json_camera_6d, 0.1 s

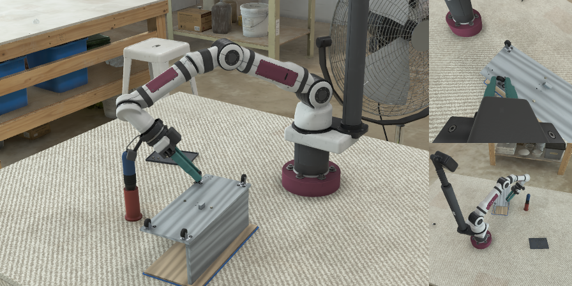R -46 80 1625, 67 68 31, 6 36 -93, 19. Camera 887, -3 -91 -41
{"arm": {"position": [-0.046, 0.080, 1.625], "rotation": [0.743, -0.639, -0.199, 0.060, 0.360, -0.931], "gripper": 0.019}}

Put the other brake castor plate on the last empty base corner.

{"arm": {"position": [-0.046, 0.080, 1.625], "rotation": [0.743, -0.640, -0.197, 0.061, 0.358, -0.932], "gripper": 0.000}}
